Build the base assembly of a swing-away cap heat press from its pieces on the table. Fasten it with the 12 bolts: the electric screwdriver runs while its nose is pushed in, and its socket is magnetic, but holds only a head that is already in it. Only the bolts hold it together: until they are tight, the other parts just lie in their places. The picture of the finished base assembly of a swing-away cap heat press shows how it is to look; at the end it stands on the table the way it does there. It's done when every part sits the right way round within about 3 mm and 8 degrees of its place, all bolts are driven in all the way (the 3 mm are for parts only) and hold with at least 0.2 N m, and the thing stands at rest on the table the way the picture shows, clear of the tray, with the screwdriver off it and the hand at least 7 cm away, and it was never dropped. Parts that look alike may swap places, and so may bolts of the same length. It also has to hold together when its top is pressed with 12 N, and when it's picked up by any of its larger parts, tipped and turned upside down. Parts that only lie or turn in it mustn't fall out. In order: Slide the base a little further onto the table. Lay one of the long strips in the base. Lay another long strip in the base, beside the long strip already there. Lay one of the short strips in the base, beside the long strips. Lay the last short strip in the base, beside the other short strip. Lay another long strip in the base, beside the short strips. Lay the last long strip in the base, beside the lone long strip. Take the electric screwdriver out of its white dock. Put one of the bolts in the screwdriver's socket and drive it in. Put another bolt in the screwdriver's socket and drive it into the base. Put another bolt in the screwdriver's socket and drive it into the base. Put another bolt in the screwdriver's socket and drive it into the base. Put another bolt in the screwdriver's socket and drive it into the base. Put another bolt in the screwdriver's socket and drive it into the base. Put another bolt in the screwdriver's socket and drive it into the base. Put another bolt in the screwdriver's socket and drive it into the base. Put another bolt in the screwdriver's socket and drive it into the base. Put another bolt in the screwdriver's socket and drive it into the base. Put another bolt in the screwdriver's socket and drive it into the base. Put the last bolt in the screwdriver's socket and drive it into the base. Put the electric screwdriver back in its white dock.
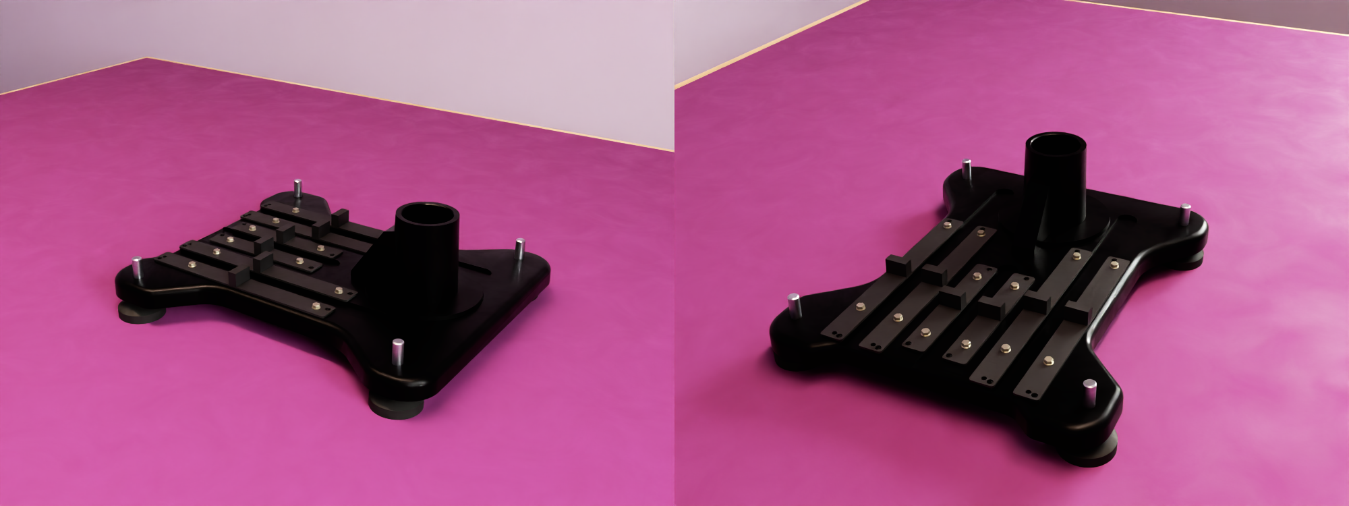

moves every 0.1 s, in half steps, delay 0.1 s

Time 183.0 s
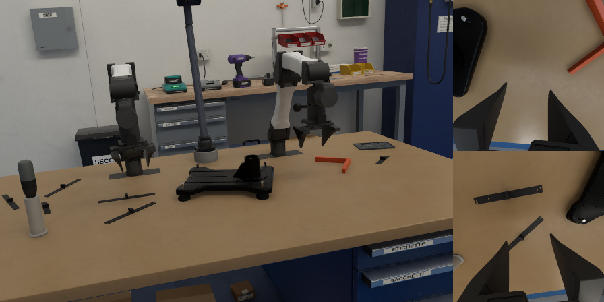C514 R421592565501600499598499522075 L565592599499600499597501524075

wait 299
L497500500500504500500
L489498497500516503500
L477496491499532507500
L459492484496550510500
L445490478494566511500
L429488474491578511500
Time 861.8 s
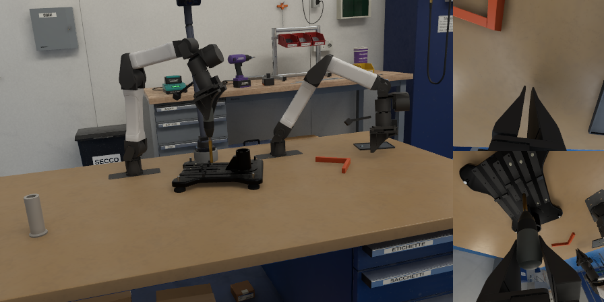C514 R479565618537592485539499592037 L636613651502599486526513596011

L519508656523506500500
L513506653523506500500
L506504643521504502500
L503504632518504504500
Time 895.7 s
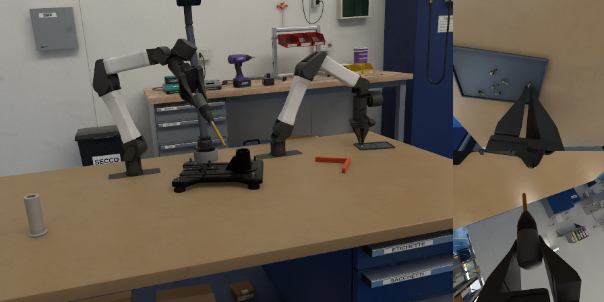C514 R475549603546548425589472537037 L641616693504599510400504501008

L504506501500500497500
L501508501
L500508500
hold
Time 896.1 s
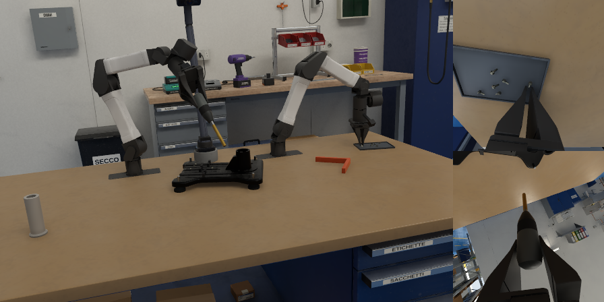C514 R475549603546548425589472537037 L640617693504599510400504501008

hold
hold
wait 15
L504502501500500500492
hold
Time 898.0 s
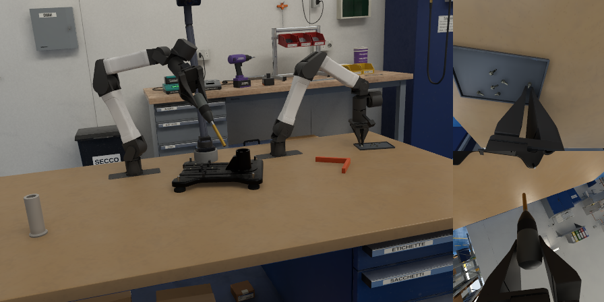C514 R475549603546548425589472537037 L640617693505599510400505501007

hold
hold
hold
hold
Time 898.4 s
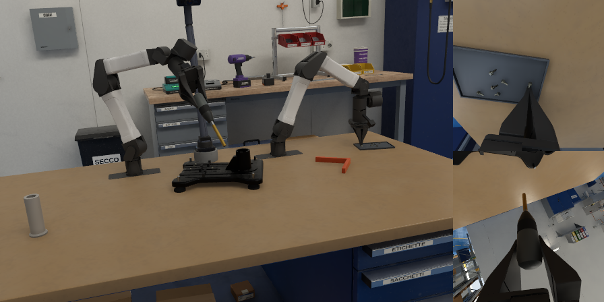C514 R475549603546548425589472537037 L640617693504599510400504501001

hold
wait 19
L501498499
L497486494499500501500
L493470484496502501500
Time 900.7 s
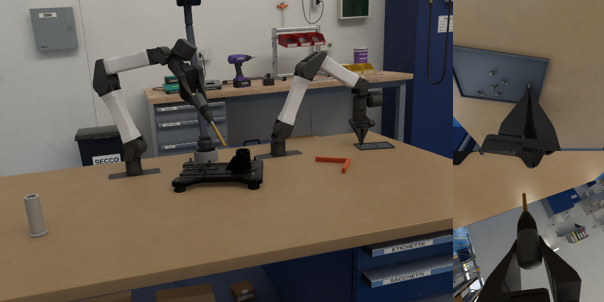C514 R475549603546548425589472537037 L641617693505599510400505501001

L497460458492508500500
L502456428486514497500
L508466391482522496500
L512478367477528494500
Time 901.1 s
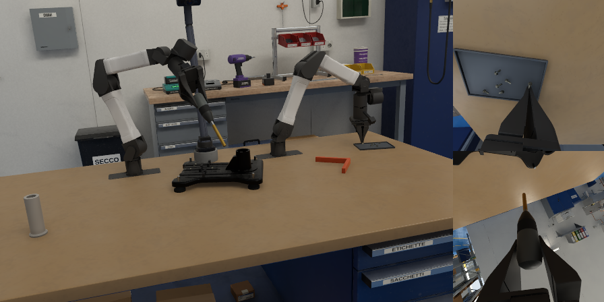C514 R475549603546548425589472537037 L641613687506600507400506506001

L508488354476532496500
L503492352476534496500
L494494351476534496500
L488494351477534497500
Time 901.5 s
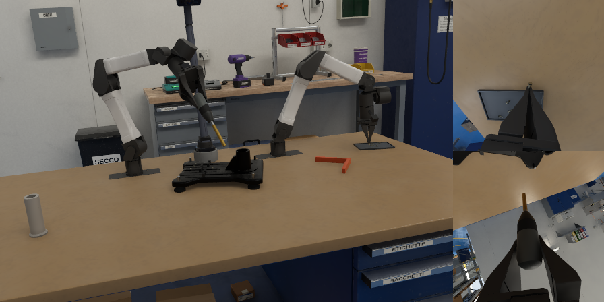C514 R475549603546548425589472537037 L642611667508600497403509523001

L480494351476534498500
L473494350477534500500
L466490354476532501500
L461488358476532501500
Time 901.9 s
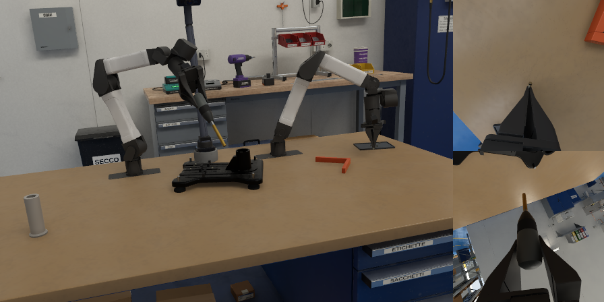C514 R475549603546548425589472537037 L638611645507599486409512540001

L453486361477532503500
L444486364477532503500
L433486367479534504500
L426486371477534505500
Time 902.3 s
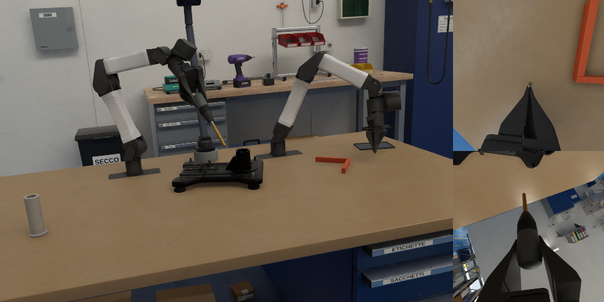C514 R475549603546548425589472537037 L630609625503597476418516555001

L420486376479534507500
L416484383477534508500
L412482388479534510500
L407480392479534510500
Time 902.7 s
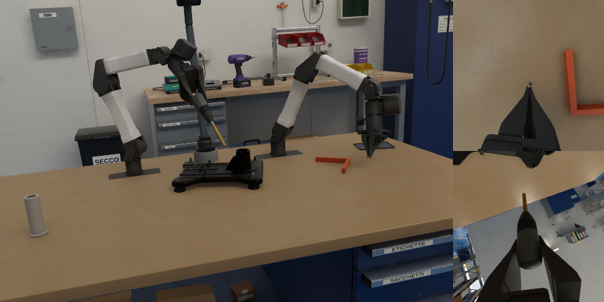C514 R475549603546548425589472537037 L618607608495595468429519568001

L399476395480534511500
L389472402480534511500
L380470407482534513500
L375470413483534514500
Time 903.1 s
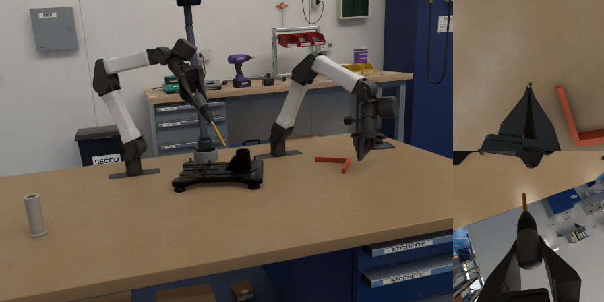C514 R475549603546548425589472537037 L602605593484591463442522578001

L373470420483534514500
L370474428483534514500
L368480440484534515500
L367484448486534517500
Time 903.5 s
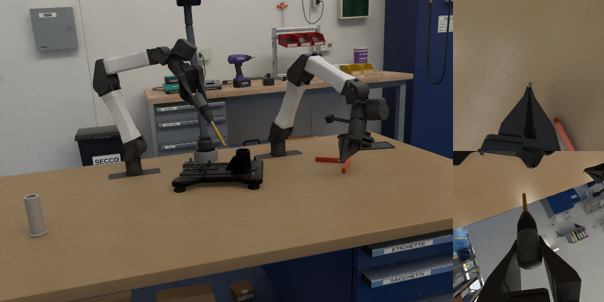C514 R475549603546548425589472537037 L583601581472588461456525587001

L362482454486534517500
L359480459487534518500
L356478465487534518500
L356476473489534520500
